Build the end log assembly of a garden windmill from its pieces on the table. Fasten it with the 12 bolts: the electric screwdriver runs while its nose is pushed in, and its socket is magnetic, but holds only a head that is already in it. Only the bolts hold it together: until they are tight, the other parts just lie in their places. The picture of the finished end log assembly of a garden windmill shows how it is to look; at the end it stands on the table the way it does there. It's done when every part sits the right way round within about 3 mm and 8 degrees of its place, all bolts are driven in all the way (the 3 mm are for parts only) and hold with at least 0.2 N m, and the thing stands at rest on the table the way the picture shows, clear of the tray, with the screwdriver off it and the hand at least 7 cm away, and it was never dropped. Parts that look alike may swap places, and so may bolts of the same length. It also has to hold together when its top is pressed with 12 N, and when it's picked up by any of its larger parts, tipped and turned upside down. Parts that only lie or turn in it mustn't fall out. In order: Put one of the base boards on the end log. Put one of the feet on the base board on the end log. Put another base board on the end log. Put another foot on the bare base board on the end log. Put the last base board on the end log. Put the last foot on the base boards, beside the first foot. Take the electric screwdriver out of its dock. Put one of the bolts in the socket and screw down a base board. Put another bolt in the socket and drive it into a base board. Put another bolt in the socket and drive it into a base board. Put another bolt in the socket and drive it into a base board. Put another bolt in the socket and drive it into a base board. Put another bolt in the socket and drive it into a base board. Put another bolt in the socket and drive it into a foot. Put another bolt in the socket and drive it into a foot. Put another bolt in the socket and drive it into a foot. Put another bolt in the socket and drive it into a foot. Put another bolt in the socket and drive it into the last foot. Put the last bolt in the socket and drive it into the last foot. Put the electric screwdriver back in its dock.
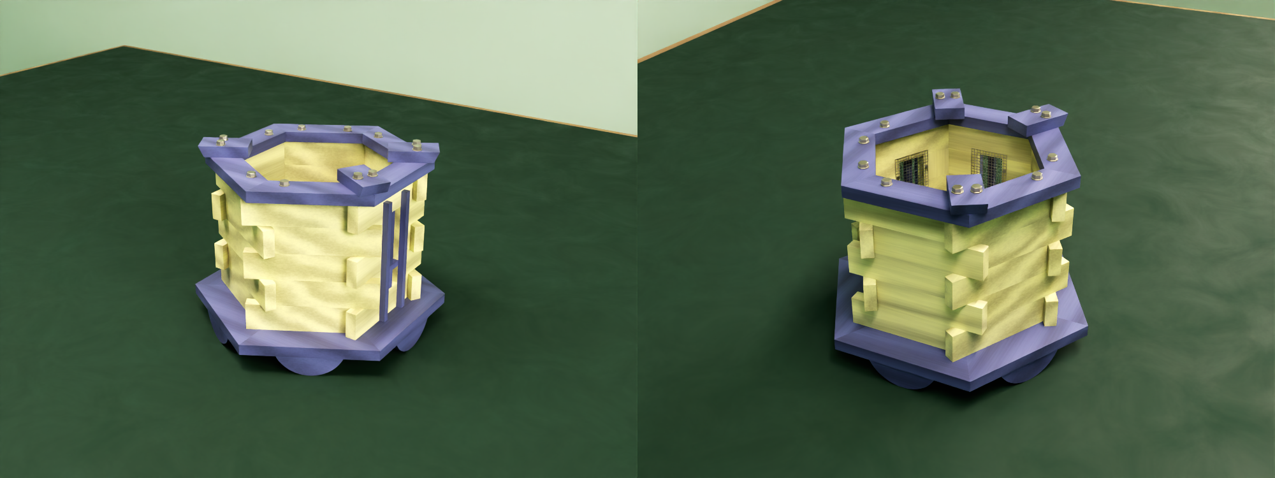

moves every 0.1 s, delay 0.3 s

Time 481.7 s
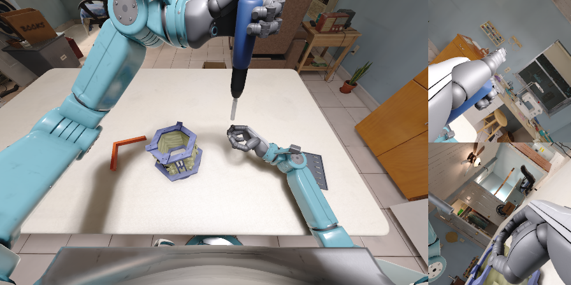C555 R511591317405481475475498597000t518540605i519553607m507545563e580610237 L521516306564497423423495437000t566405579i522454581m505456579e422562298 E500555

Rt500502500
hold
Ri501497499
Rt500502499
hold
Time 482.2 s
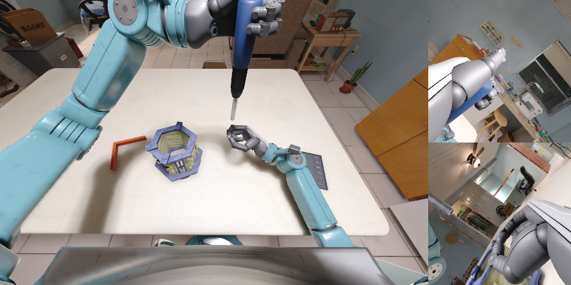C555 R511591317405481476475498597000t518541605i519554607m507545563e580610236 L521516306564497423423495437000t566405579i522454581m505456579e422562298 E500555

Rt500503499
hold
hold
hold
hold
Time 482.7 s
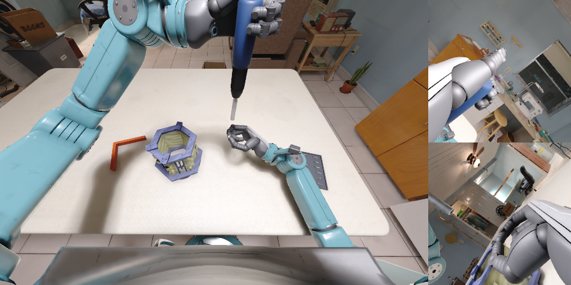C555 R511591317405481476475498597000t518541606i520553607m507545563e580610236 L521516306564497423423495437000t566405579i522454581m505456579e422562298 E500555

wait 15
L500501500
L500506500
L500512500501498501500
L501519500501497501500e491509493
L500524500500497501500
L500525500500498500500
L500521500501498500500
L500513500
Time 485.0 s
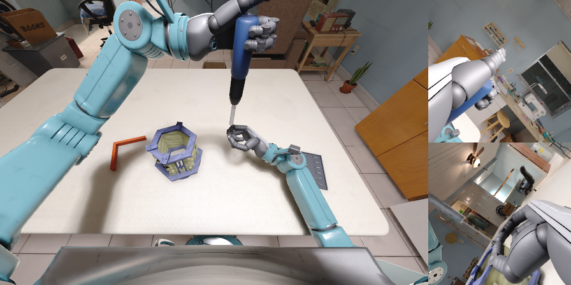C555 R511591317405481475475498597000t518541606i520553607m507545563e580610236 L522523306566497425425494434000t566405579i522454581m505456579e420565297 E500555

L500507500
hold
hold
hold
hold
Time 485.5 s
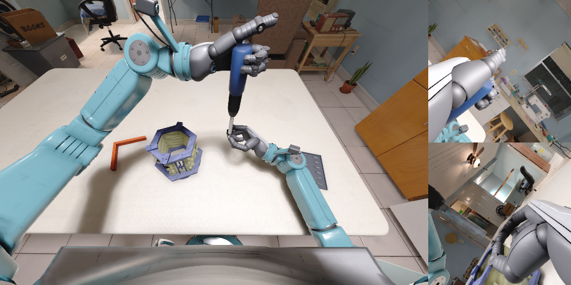C555 R510592315405481476476498597000t518541606i520553607m507545563e579611234 L521532304567497426426495433000t566405579i522454581m505456579e418572292 E500555

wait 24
R501499501
R501497501
R501497501
hold
R500499500
hold
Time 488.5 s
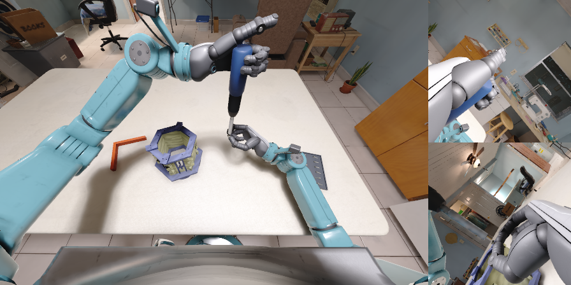C555 R511591318405481476475498597000t518541606i520553607m507545563e580610237 L522531306568497426426495433000t566405579i522454581m505456579e419571293 E500555

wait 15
Rt501503499
hold
hold
hold
hold
hold
